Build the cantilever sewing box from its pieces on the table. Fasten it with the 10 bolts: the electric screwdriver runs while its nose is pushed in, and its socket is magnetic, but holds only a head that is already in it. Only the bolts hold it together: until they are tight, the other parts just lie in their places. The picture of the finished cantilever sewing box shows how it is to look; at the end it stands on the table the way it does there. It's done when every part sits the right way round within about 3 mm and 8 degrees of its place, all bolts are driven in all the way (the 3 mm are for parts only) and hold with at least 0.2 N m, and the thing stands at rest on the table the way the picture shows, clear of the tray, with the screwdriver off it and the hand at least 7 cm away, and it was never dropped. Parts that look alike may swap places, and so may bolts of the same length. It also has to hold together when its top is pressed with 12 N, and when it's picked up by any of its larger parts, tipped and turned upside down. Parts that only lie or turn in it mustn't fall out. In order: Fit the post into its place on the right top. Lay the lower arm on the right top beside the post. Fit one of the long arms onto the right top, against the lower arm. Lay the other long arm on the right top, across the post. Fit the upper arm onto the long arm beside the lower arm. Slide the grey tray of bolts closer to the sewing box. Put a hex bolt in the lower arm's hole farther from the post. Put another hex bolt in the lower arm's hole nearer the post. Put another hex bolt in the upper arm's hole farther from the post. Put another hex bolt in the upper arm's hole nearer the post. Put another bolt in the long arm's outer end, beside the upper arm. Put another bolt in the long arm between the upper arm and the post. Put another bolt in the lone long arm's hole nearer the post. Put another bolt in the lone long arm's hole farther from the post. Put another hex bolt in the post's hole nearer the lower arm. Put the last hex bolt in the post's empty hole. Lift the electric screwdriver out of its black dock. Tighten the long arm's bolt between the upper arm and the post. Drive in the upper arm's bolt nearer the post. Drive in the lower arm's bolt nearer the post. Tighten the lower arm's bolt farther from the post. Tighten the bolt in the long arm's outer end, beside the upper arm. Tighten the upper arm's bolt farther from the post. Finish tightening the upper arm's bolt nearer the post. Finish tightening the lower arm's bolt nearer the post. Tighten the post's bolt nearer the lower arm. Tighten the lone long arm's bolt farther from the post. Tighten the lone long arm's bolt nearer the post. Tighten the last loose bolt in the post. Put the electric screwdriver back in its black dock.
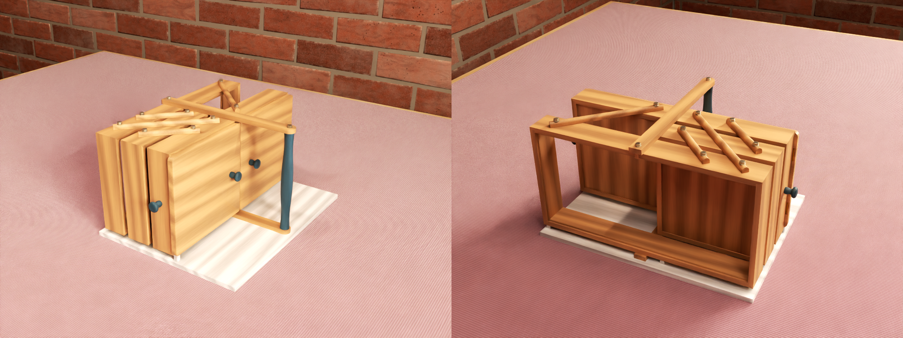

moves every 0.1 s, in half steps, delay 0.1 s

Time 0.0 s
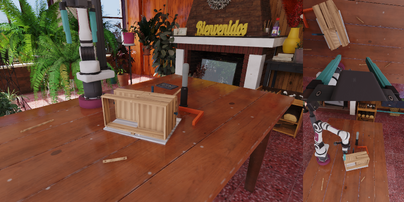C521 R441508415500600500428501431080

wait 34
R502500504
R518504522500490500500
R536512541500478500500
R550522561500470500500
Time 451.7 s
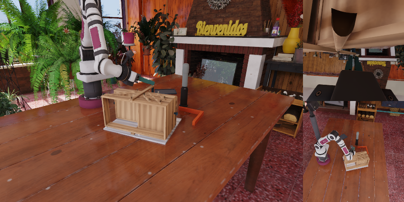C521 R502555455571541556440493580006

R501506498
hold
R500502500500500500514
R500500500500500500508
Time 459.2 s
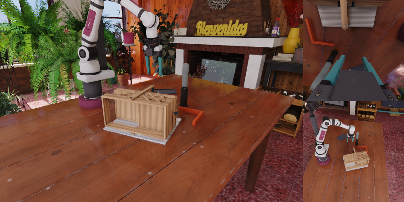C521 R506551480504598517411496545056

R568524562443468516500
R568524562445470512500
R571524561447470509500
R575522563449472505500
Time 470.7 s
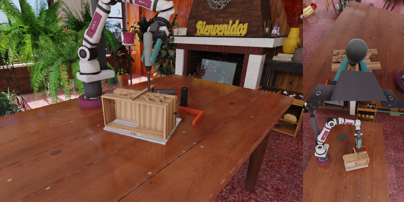C521 R496526428468577445414501551029

hold
R500508500
hold
hold
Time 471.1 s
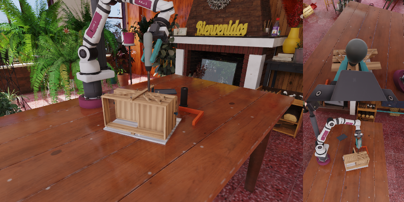C521 R496527428468577444414501551029

hold
hold
hold
hold
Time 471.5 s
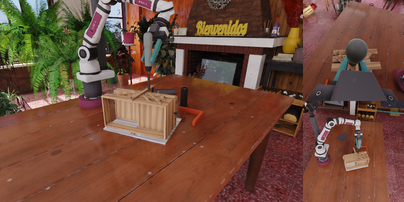C521 R496527428468577444414501551029

R500508500
hold
hold
hold
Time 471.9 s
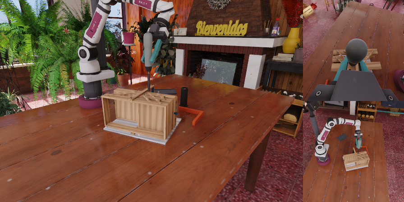C521 R496527428468577444414501551029

hold
hold
hold
hold
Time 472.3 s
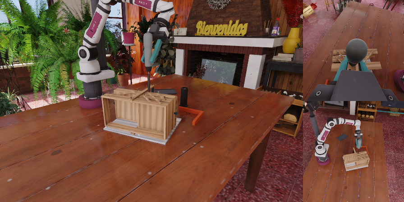C521 R496527428468577444414501551029

R500504500
hold
R500506500
hold
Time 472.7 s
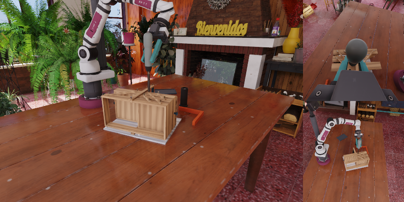C521 R496527428468577444414501551029

hold
hold
hold
R500506500
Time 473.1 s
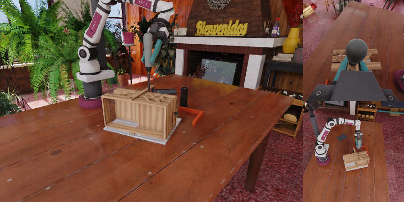C521 R496527428468577444414501551029

R500508500
hold
hold
hold
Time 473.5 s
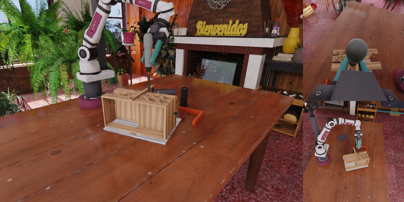C521 R496528428468577444414501551029

hold
hold
hold
hold
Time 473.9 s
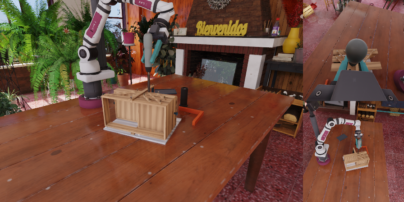C521 R496528428468577444414501551029

hold
hold
R500506500
hold
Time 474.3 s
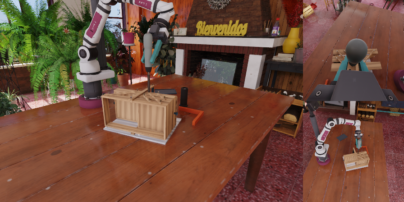C521 R496528428468577444414501551029

hold
hold
hold
hold
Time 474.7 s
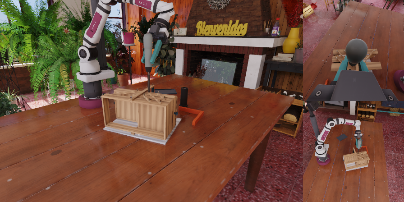C521 R496528428468577444414501551029

R500508500
hold
R500506500
hold
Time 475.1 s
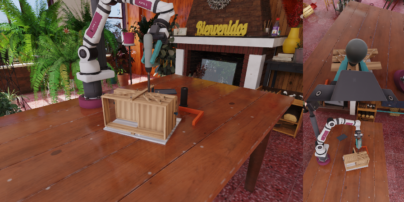C521 R496528428468577444414501551029

hold
hold
hold
hold
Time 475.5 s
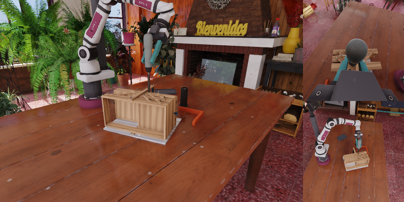C521 R497528428468577444414501551029

hold
hold
hold
hold
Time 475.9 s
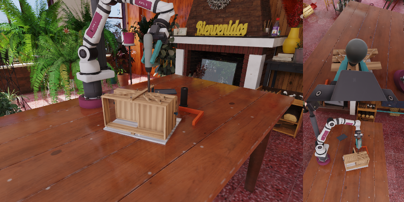C521 R496528428468577444414501551029

hold
hold
hold
hold
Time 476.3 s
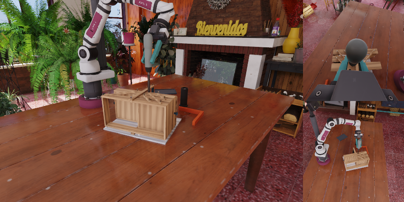C521 R496528428468577444414501551029

hold
hold
hold
hold
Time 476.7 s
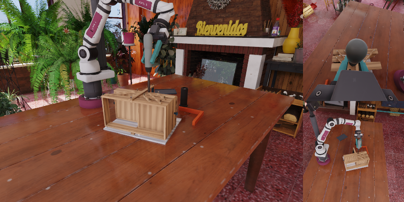C521 R496528428468577444414501551029

hold
hold
hold
hold
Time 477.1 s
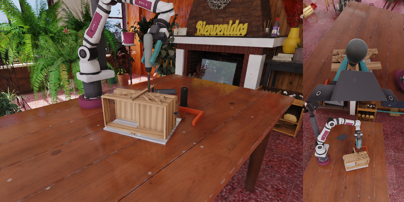C521 R496528428468577444414501551029

hold
hold
hold
hold
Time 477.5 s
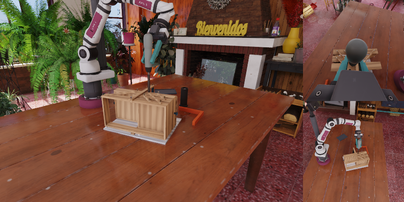C521 R496528428468577444414501551029

hold
hold
hold
hold
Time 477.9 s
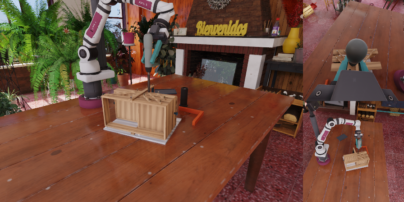C521 R496528428468577444414501551029

hold
hold
hold
hold
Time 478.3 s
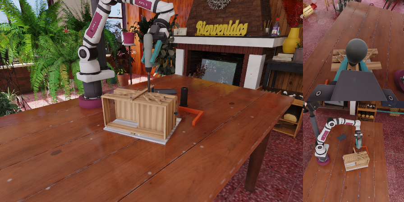C521 R496528428468577444414501551029

hold
hold
hold
hold
